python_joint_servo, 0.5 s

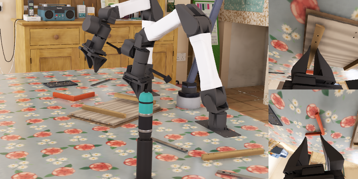R joints 17 -10 113 58 106 -7, 325 -276 131, 38 -18 -91, -30 91 -30, 40. L joints 67 19 100 49 92 7, 201 -33 41, 11 -19 -98, 86 51 0, 16. Camera 938 1542 473, -40 -89 -22, -92 40 2
right.servo_j([0.288, -0.182, 1.978, 1.010, 1.853, -0.125])
right.gripper.move(0.040)
left.servo_j([1.168, 0.335, 1.737, 0.848, 1.601, 0.128])
left.gripper.move(0.016)

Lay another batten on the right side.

left.servo_j([1.170, 0.340, 1.758, 0.827, 1.602, 0.131])
left.gripper.move(0.006)
